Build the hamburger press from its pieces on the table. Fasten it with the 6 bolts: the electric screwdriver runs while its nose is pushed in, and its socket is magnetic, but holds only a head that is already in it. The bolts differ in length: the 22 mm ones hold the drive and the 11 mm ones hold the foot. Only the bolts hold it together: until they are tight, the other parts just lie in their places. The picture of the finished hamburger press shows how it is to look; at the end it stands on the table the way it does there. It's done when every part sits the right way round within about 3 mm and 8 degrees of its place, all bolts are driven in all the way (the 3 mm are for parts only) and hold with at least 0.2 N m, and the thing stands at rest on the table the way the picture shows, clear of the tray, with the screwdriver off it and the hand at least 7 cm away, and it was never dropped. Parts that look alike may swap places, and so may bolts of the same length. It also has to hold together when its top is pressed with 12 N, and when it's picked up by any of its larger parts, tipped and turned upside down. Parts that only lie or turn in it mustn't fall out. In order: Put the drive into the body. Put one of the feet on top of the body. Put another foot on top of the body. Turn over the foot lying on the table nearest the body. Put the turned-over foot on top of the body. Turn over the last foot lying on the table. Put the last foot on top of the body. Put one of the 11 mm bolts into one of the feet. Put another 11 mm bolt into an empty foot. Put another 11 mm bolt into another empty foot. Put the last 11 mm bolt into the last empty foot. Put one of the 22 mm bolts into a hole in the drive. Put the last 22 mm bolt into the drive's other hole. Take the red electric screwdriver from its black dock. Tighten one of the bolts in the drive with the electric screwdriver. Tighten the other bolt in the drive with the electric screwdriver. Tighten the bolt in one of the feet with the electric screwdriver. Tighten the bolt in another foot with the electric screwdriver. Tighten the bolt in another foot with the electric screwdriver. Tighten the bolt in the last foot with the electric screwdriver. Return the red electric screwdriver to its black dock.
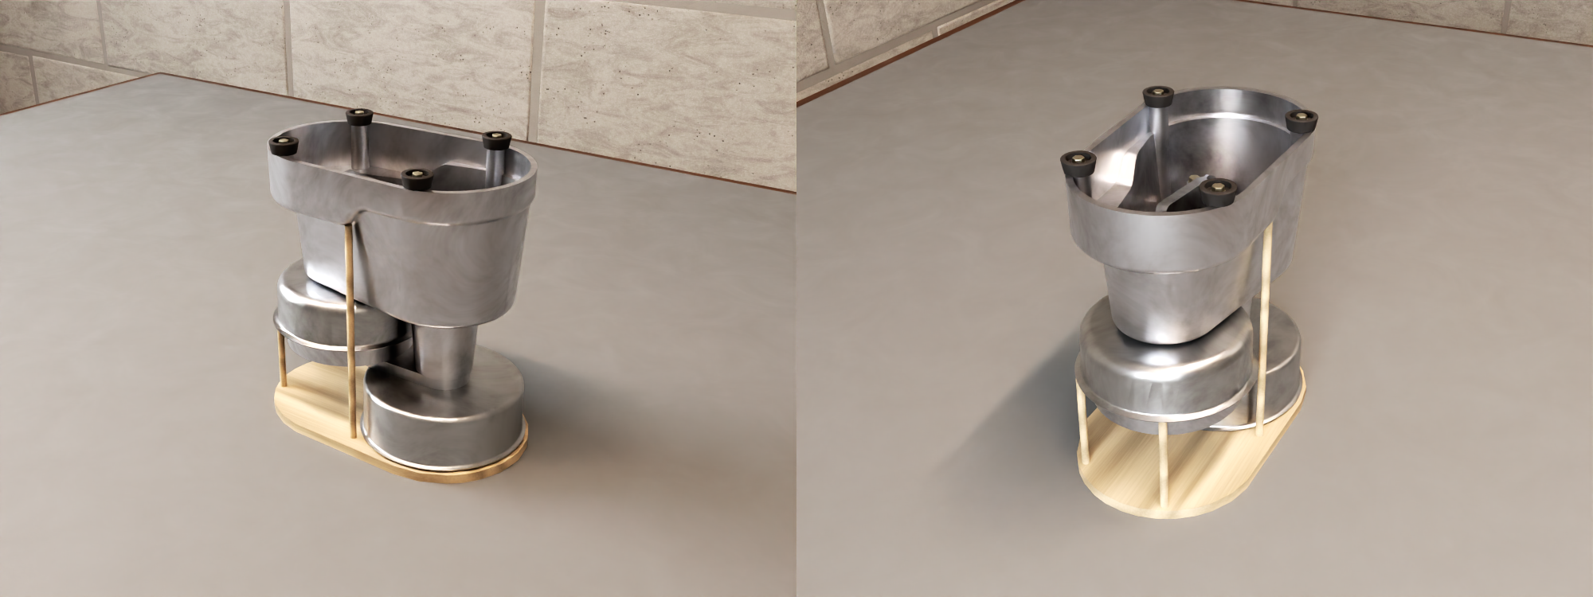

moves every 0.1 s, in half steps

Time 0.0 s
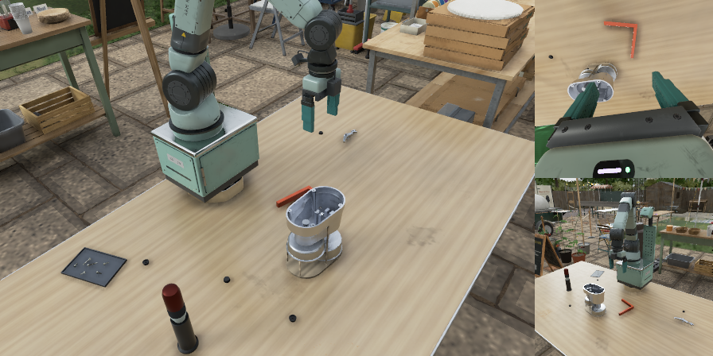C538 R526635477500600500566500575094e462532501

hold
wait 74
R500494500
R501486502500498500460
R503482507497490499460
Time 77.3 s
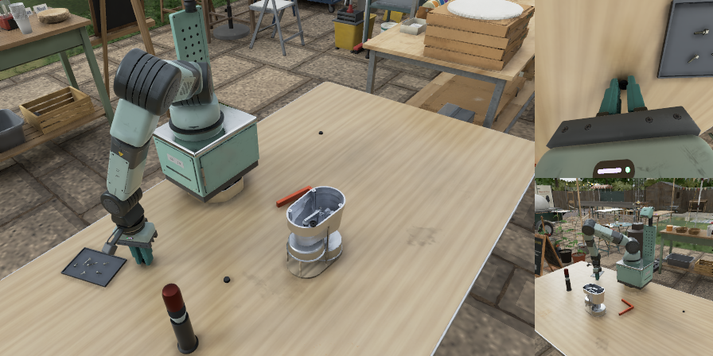C538 R404713432500600500402500519016e439579428

R519426494
R536416488
R552414484
R568422481
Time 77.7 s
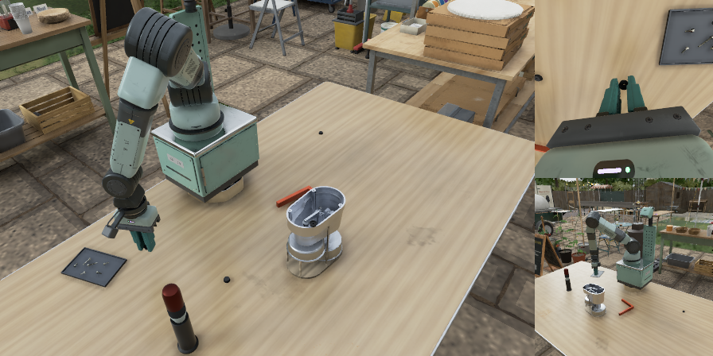C538 R409697430500600500402500519016e447563438

R579430481500498500500
R588436481
R593442483500498500500
R594450485
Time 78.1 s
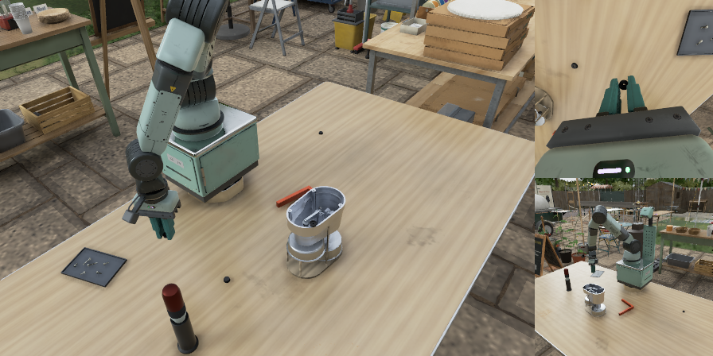C538 R428681426500600500402500518016e465554452

R597454486
R600460489
R601466495502498499500
R606466497
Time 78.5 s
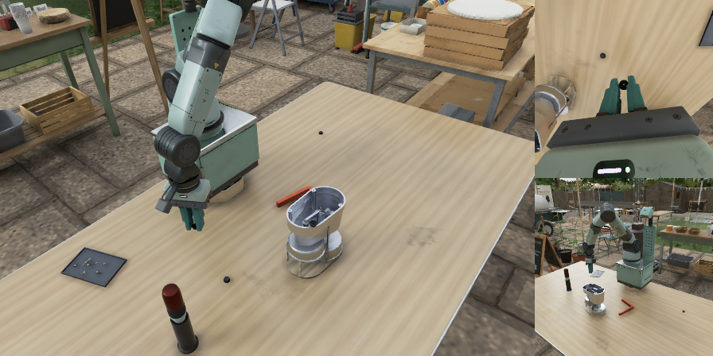C538 R446673424499600500402500517016e479550466

R606468502
R605472506
R604478509499500498500
R608480512499498498500
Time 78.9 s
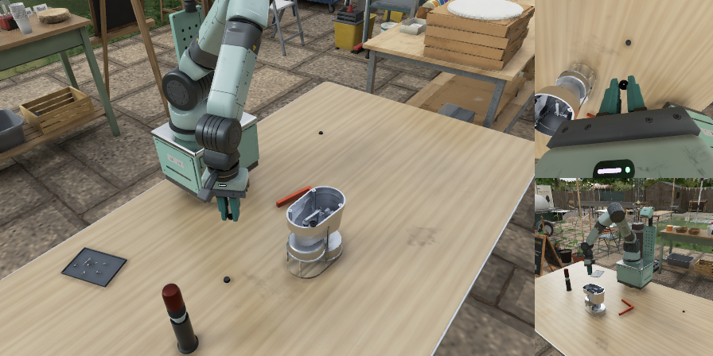C538 R471666424500600500401500516016e488549479

R606484517
R605488519
R599494522500498500500
R586502521
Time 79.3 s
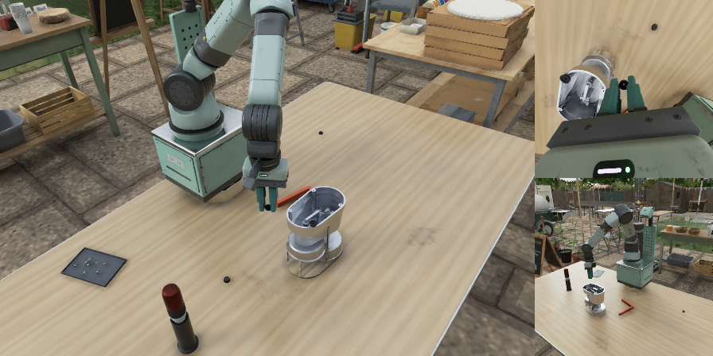C538 R493663428500600500401500515016e496551490

R565510519
R543516514
R523516507
R510512502
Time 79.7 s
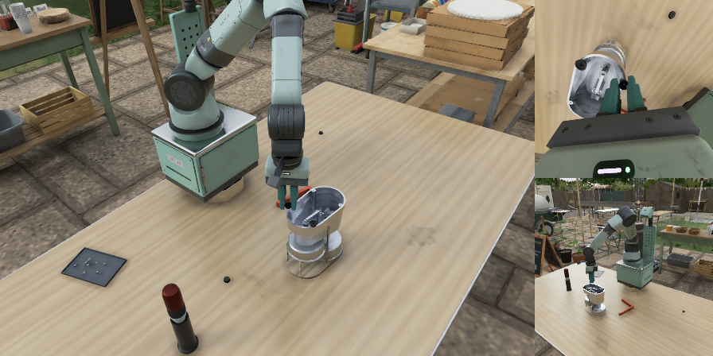C538 R503666431500600500401500515016e500554493

R502504499
hold
hold
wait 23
R500502500
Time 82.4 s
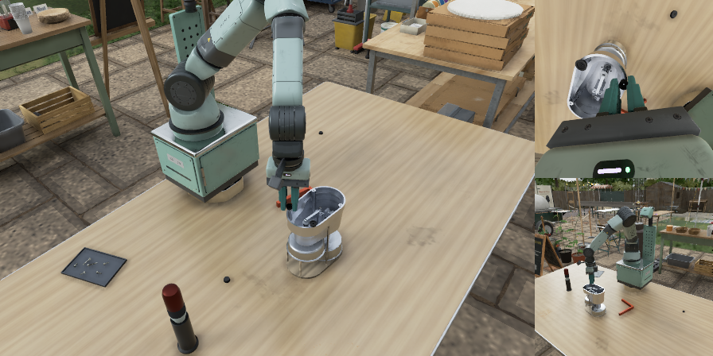C538 R504667431500600500401500515016e501555493

R500506500
R500508500
R500506500
R501504502
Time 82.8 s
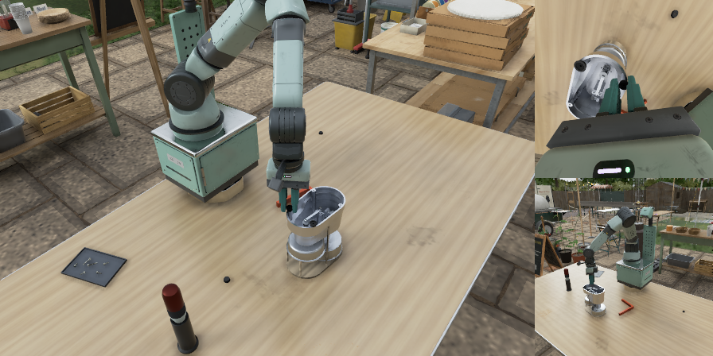C538 R504668431500600500401500515016e501555493

R501504502
R500504500
hold
R500502500
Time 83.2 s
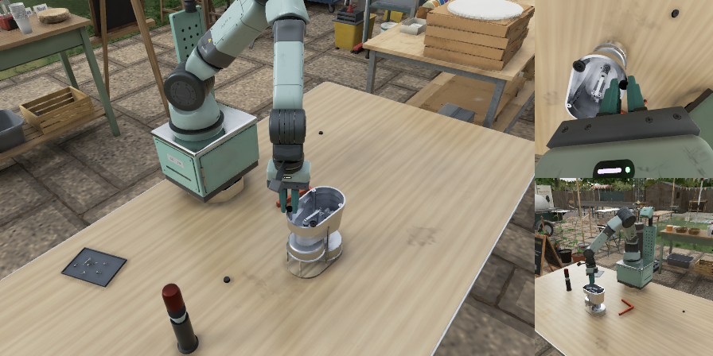C538 R504668431500600500401500515016e501556492

R500502500500500500514
R500502500500500500507
hold
hold
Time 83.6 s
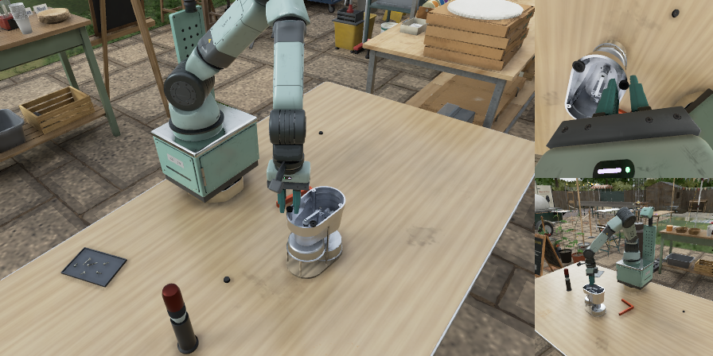C538 R504669431500600500401500515023e501556492

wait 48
R500498500
R499490498
R499482492496500502513
R495476474485504506500
